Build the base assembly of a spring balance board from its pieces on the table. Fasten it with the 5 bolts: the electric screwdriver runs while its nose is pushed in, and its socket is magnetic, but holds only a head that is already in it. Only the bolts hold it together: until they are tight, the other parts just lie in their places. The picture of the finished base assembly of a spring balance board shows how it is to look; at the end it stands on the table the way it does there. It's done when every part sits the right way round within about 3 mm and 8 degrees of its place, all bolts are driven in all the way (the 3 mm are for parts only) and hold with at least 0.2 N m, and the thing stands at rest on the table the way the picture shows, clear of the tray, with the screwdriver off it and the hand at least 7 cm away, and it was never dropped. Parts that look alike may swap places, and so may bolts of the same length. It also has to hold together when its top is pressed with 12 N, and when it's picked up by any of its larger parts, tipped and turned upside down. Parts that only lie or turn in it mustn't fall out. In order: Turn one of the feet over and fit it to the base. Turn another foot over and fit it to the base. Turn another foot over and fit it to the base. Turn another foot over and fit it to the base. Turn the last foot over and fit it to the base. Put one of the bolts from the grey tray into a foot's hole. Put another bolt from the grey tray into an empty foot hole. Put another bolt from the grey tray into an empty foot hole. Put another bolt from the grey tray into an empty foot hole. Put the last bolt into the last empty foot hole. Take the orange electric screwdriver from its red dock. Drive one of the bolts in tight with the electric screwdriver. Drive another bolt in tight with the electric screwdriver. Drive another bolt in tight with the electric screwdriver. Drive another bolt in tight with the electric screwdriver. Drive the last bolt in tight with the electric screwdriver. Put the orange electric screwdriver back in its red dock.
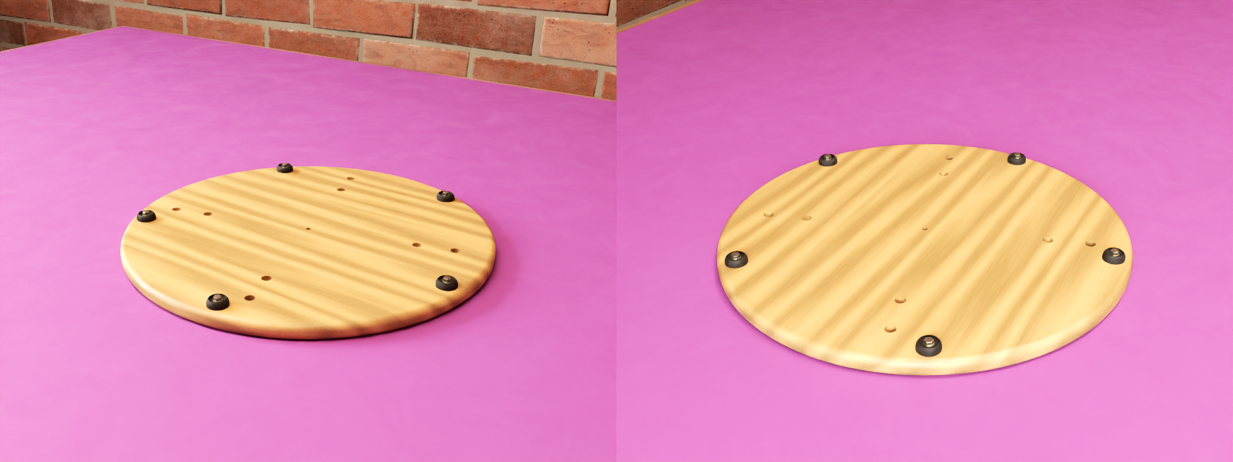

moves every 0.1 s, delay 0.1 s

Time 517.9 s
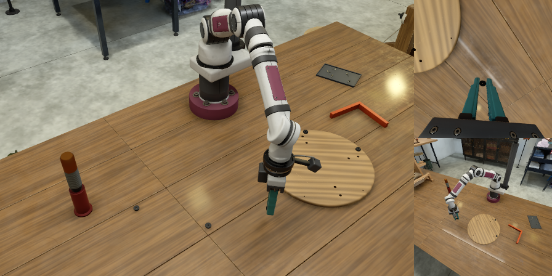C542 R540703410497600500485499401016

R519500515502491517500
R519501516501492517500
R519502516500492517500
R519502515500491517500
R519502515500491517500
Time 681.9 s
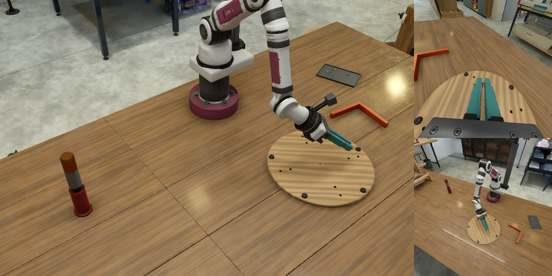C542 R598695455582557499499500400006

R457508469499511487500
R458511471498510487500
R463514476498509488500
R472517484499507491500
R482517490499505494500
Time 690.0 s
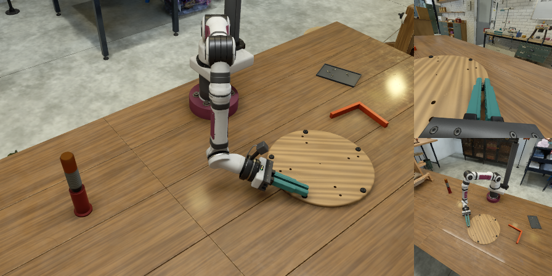C542 R566707427593530477475500403006

R499500501
hold
hold
R501501500
hold
hold
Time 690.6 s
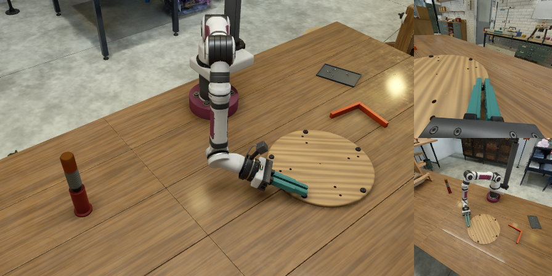C542 R566707427592530476475500403006

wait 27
R500501500
hold
R500502499
R500503499
R500503499
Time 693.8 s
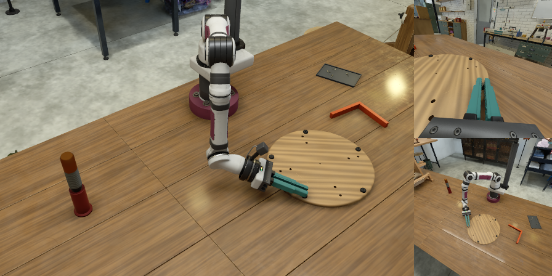C542 R566708427593530477475500403006

R500502500
hold
R500501500
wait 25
R500501500500500500514
R500501500500500500508
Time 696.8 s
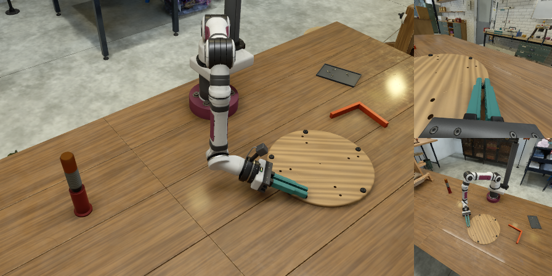C542 R566709427593530476475500403006

hold
hold
hold
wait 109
R500499500
R500497500
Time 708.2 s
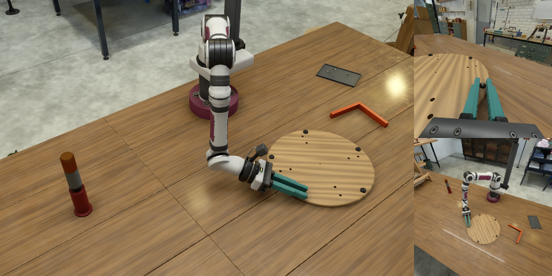C542 R566709427593530476475500403014

R501492503500498501500
R503486508500497503500
R508482521501492506500
R513479534502488508500
R517481541502485510500
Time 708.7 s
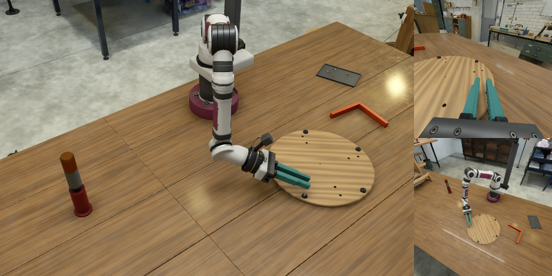C542 R568702433592536484483500401014

R520486544501483510500
R521489545500483510500
R521490545500483511500
R520492544499483511500
R519495544498483511500
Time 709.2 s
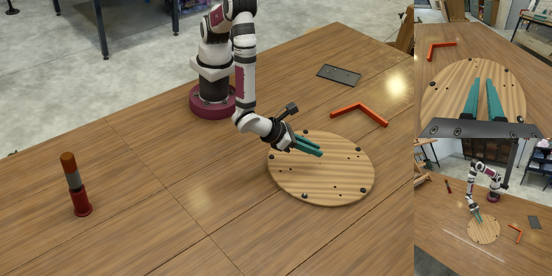C542 R579696456584554509511500401014

R518496544498483510500
R518495544498483510500
R519496545497483510500
R519496545496484510512
R518497545495484510500
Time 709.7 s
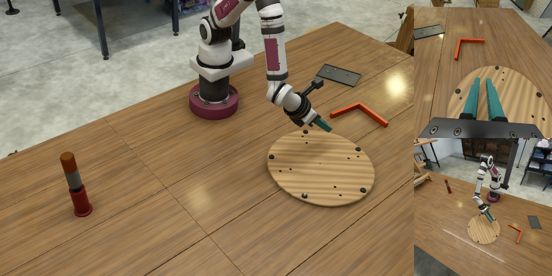C542 R590694479566570528540499408014

R518498545495483509500
R518499544495483509500
R518499543494484509500
R518500543494484508500
R518501545493484507500
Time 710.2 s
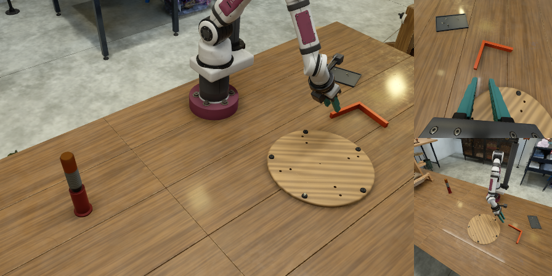C542 R600693502542583535565500424026

R518501546493484507500
R519501546492484506500
R520501546492484506500
R520501546492483505500
R520503545492483505500
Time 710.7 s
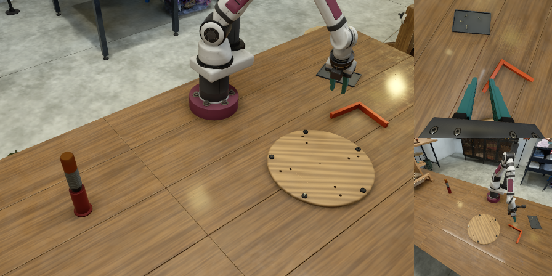C542 R610694526520593531584500446026

R520504545491484504500
R519505545490484504500
R519506545490484503500
R519507545490484502500
R519509545491484502500
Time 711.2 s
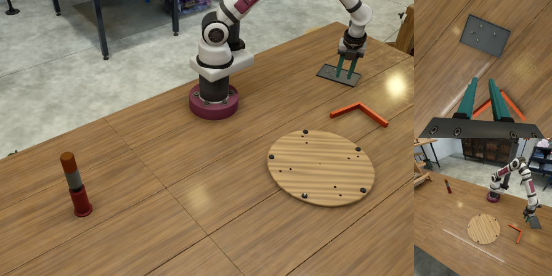C542 R621696549505599516596500473026

R519510545491485501500
R519511544490485500500
R517512540491486500500
R514513537492487499500
R513515533493488499500
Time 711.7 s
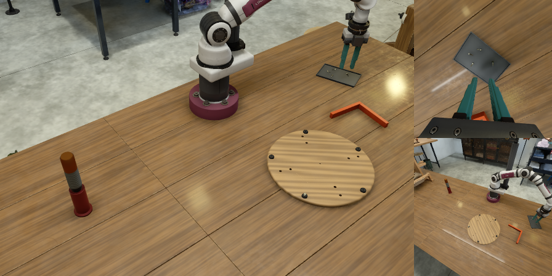C542 R630702571499600499600501500026

R512518529493489499500
R509519521495492498500
R505516513498496498500
R503511506500498499500
R502506502
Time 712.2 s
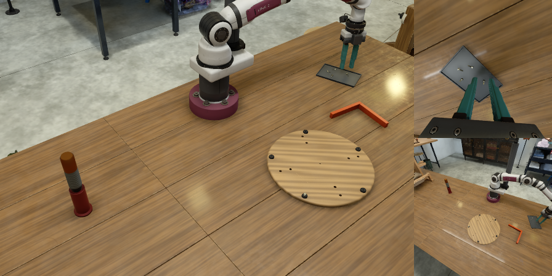C542 R635710583502599489599500514026

hold
R500501500
hold
hold
hold
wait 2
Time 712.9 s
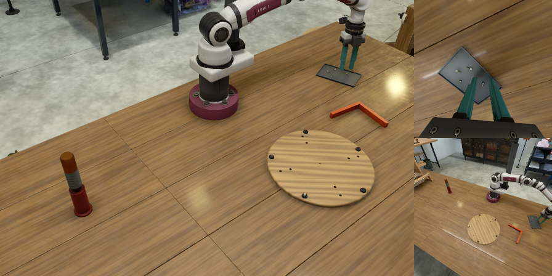C542 R635711583502599490599499515026

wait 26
R500500500500500500486
R501500500
R501500499
R501501497499501500500
R501502496
R501504497500501500500
R500505497
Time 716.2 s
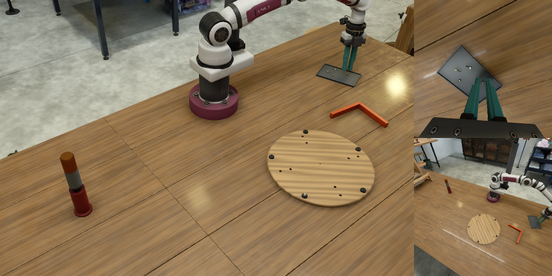C542 R636711582502599489599500514012

R500505498
R500505499
R500505500
R500505500
hold
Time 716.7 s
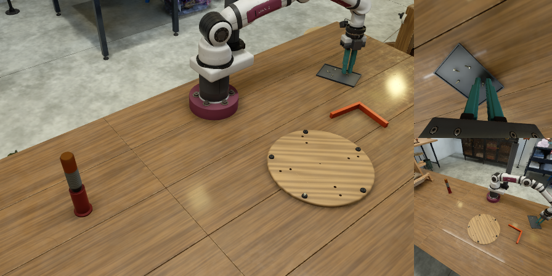C542 R636714581502599489599500513012

R500501500
hold
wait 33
R500500500500500500497
R500500500500500500508
R500500500500500500497
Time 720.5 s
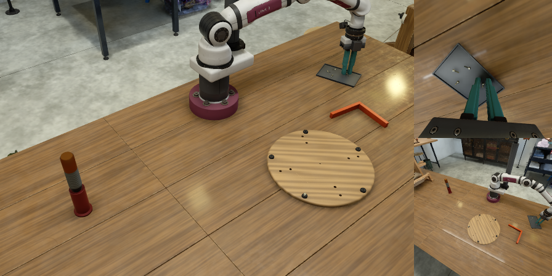C542 R636715581502599489599500513010

hold
hold
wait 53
R500500500500500500497
R500499500
R500496499
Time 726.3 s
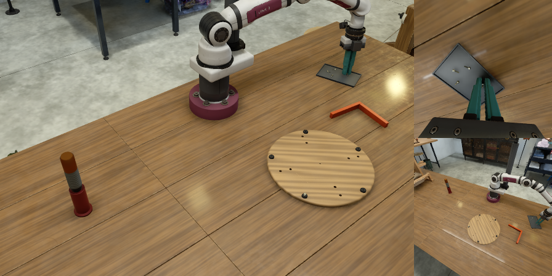C542 R636715581502599489599500513007

R500491497501501500504
R499486492503503501500
R496482480506506501500
R495480469508509501500
R494482461510512501500
